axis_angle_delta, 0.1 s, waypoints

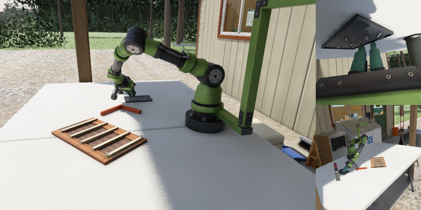R 261 -401 35, -44 -62 -64, 82 -58 0, 12. Camera 393 787 382, -22 -92 -33, -97 22 2

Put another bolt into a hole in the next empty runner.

position: 0.1 0.0 -0.4; gripper: 1.2
